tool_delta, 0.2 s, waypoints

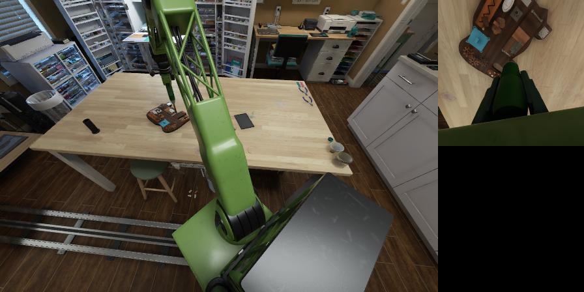R -314 538 874, -1 100 0, -22 0 97, 37. Base. Camera 710, 0 78 63, 100 0 0

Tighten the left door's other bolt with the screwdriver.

R500500506500500500492 B500500500
